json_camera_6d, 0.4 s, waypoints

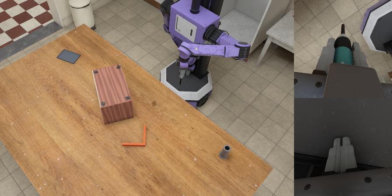R 386 -229 2446, 1 57 82, -91 -33 24, 3. L 232 -170 1727, 0 59 81, 1 -81 59, 31. Base. Camera 2122, 0 -59 -81
{"right": {"position": [0.386, -0.229, 2.446], "rotation": [-0.411, 0.750, -0.518, -0.912, -0.333, 0.240], "gripper": 0.003}, "left": {"position": [0.232, -0.170, 1.727], "rotation": [-1.000, -0.007, 0.005, 0.009, -0.810, 0.587], "gripper": 0.031}, "base": [0.000, 0.000, 0.000]}

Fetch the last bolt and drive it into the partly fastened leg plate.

{"right": {"position": [0.386, -0.233, 2.440], "rotation": [-0.410, 0.750, -0.519, -0.912, -0.333, 0.240], "gripper": 0.006}, "left": {"position": [0.232, -0.171, 1.726], "rotation": [-1.000, -0.007, 0.005, 0.009, -0.809, 0.587], "gripper": 0.000}, "base": [0.000, 0.000, 0.000]}
